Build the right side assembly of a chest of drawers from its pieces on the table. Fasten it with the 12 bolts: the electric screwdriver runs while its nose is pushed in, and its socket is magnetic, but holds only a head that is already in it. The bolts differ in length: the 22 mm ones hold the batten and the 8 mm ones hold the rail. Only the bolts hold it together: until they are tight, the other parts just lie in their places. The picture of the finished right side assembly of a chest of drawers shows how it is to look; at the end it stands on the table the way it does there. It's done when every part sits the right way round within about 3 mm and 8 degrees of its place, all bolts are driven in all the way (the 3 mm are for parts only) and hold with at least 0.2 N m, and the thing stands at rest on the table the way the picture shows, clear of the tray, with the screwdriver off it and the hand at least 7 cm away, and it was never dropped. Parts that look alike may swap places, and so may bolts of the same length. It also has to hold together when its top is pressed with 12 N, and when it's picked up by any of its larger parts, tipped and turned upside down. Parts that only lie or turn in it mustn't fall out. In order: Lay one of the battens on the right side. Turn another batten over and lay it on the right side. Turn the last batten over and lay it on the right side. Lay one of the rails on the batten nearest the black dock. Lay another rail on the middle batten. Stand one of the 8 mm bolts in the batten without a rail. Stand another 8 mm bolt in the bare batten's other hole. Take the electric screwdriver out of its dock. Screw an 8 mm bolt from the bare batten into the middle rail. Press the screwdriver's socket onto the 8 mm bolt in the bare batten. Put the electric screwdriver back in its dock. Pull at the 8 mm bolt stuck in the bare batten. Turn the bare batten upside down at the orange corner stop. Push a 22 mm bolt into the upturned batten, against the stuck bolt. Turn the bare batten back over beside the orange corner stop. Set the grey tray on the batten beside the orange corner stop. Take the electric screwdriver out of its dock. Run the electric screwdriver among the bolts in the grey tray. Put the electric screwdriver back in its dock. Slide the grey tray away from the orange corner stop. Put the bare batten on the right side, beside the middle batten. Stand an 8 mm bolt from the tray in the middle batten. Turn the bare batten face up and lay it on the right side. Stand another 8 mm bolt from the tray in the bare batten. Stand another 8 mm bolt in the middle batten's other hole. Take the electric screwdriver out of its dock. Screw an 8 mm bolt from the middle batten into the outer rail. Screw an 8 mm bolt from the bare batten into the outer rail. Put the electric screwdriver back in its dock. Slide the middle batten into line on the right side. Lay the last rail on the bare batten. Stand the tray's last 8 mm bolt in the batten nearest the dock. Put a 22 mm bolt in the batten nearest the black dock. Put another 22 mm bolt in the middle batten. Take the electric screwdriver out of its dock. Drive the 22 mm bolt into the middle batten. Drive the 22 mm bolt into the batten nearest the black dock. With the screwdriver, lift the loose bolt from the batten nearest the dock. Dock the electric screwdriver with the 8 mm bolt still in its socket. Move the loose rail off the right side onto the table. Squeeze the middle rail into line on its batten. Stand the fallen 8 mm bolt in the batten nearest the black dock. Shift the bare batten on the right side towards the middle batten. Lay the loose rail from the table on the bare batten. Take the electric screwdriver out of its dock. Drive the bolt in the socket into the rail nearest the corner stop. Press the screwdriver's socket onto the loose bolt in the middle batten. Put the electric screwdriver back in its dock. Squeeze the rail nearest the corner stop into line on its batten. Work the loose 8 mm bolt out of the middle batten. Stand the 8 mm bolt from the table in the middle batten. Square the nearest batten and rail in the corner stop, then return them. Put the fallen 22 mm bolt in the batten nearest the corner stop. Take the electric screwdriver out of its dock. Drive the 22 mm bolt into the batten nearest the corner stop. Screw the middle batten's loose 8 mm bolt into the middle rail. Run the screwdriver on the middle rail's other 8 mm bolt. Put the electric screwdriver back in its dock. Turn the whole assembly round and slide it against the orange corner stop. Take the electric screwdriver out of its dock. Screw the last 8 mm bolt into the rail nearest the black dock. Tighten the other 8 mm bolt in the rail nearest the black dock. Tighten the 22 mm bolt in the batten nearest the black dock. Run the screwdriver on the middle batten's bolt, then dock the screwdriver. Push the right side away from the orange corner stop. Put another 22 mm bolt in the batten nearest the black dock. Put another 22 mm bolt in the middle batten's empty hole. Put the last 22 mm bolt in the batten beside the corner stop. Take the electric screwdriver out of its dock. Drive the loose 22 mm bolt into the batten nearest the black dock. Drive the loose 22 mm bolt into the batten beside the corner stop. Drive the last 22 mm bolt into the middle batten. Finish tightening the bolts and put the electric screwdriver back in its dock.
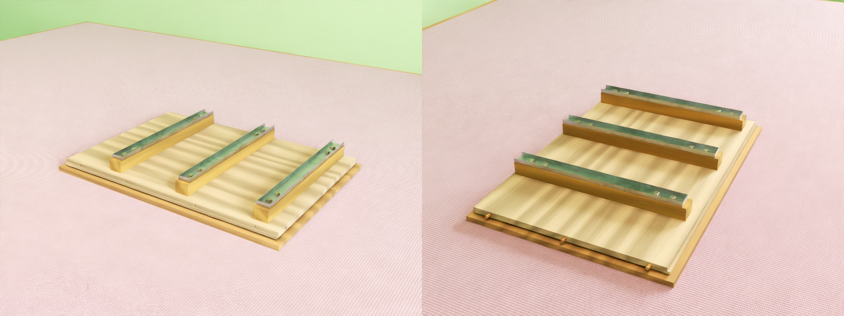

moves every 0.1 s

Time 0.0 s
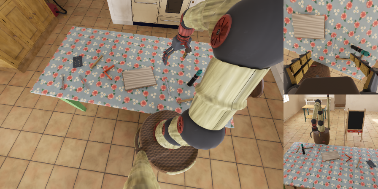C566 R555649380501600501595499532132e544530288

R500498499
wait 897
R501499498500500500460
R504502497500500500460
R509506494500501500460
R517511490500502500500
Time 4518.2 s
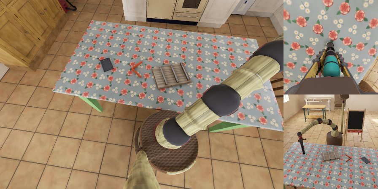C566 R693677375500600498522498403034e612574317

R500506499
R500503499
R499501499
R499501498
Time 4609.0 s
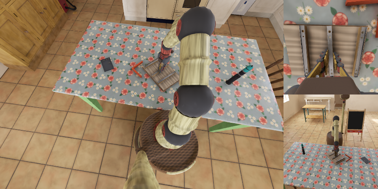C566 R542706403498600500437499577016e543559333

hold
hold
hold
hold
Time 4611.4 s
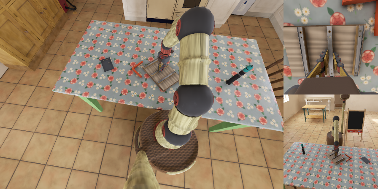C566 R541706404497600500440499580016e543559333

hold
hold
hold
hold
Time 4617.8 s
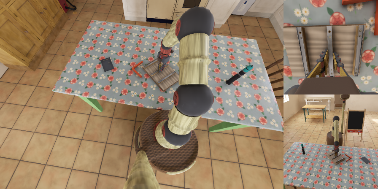C566 R541706404498600499441499580016e542559334

R499498500501502500500
hold
hold
hold
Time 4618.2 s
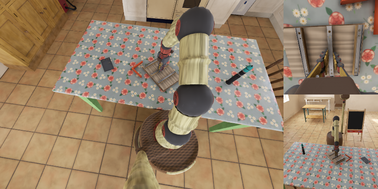C566 R541706404498600500442499581016e542559334

hold
hold
hold
hold
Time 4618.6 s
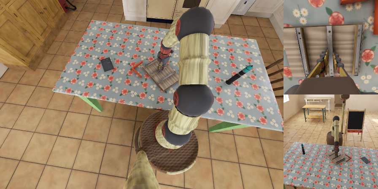C566 R541706404498600500442499581016e542559334

hold
hold
hold
hold
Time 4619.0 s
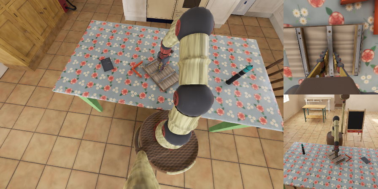C566 R541706404498600500442499581016e542559334

hold
hold
hold
hold
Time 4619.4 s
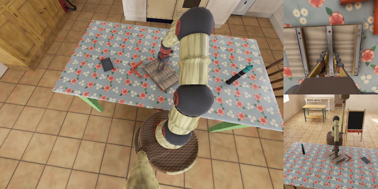C566 R541706404498600500442499581016e542559334

hold
hold
hold
hold
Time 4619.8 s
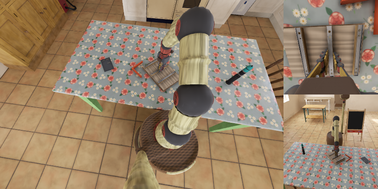C566 R541706404498600500442499581016e542559334

hold
hold
hold
hold
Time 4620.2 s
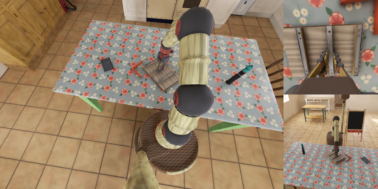C566 R541706404498600500442499581016e542559334

hold
hold
hold
hold
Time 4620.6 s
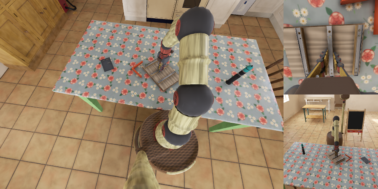C566 R541706404498600500442499581016e542559334

hold
hold
hold
hold
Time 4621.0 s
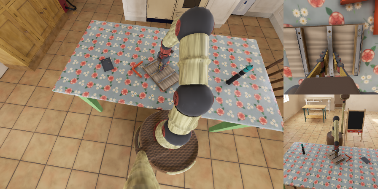C566 R541706404498600500442499581016e542559334

hold
hold
hold
hold
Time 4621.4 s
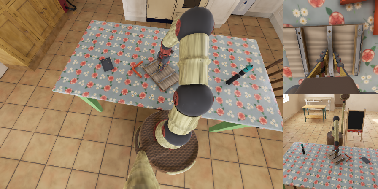C566 R541706404498600500442499581016e542559334

hold
hold
hold
hold
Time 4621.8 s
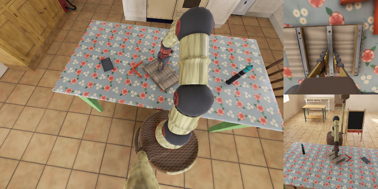C566 R541706404498600500442499581016e542559333

R500497499500501500500
hold
hold
R500497499
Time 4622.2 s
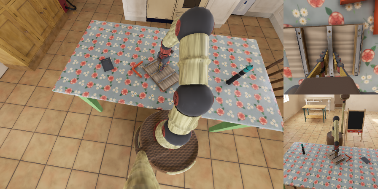C566 R541706404498600500442499582016e542559333

hold
hold
hold
hold
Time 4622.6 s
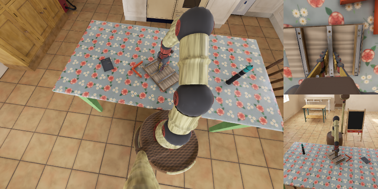C566 R541706404498600500442499582016e542559333

hold
hold
hold
hold
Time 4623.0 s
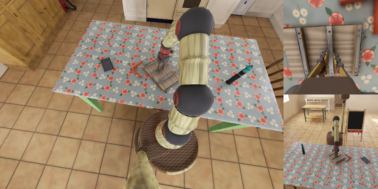C566 R541706404498600500442499582016e542559333

hold
hold
hold
hold
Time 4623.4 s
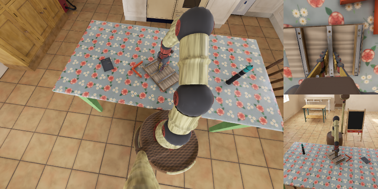C566 R541706404498600500442499582016e542559333

hold
hold
hold
hold
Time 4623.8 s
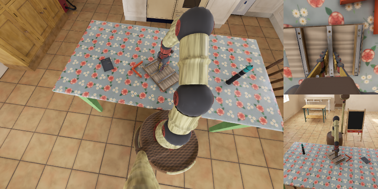C566 R541706404498600500442499582016e542559333

hold
hold
hold
hold
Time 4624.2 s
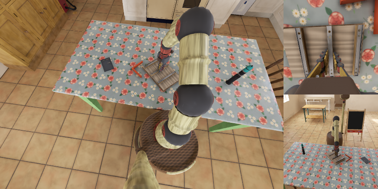C566 R541706404498600500442499582016e542559333

hold
hold
hold
hold
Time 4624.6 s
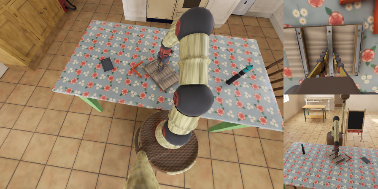C566 R541706404498600500443499582016e542559334

hold
hold
hold
hold
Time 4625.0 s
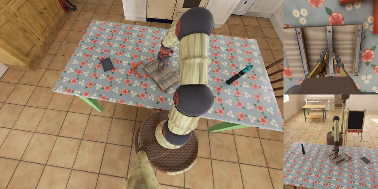C566 R541706404498600500443499582016e542559334

hold
hold
hold
hold
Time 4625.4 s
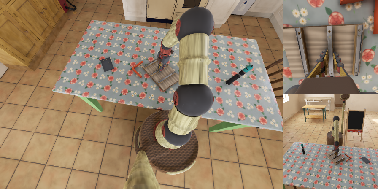C566 R541706404498600500443499582016e542559333

hold
hold
hold
hold
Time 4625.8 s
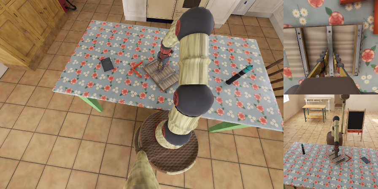C566 R541706404498600500443499582016e542559333

hold
hold
hold
hold
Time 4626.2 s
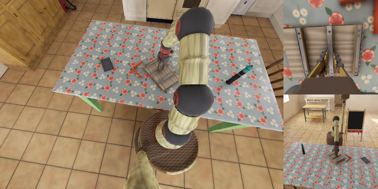C566 R541706404498600500443499582016e542559334

hold
hold
hold
hold
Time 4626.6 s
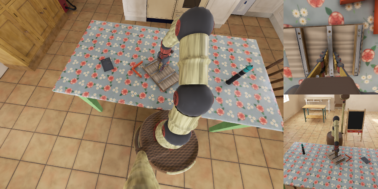C566 R541706404498600500443499582016e542559334

hold
hold
hold
hold
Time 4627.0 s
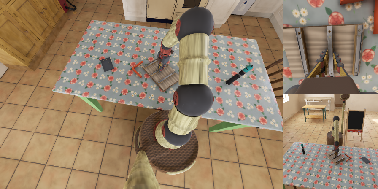C566 R541706404498600500443499582016e542559334

hold
hold
hold
hold
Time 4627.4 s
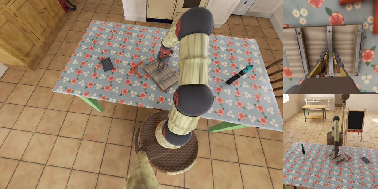C566 R541706404498600500443499582016e542559334

hold
hold
hold
hold
